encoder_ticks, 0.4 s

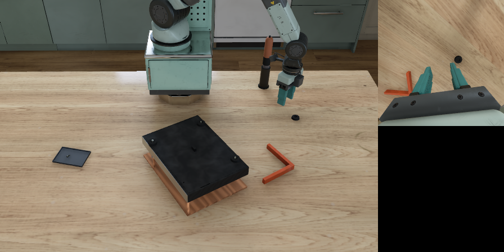R joints -55 47 11 103 -14 33 27, 214 400 122, -2 -2 -100, -75 67 0, 45. Camera 1460 63 1033, -77 -1 -64, -1 100 -1
1421,2582,2174,3222,1886,2424,2353,45

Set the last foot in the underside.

1370,2668,2172,3142,1852,2407,2335,45
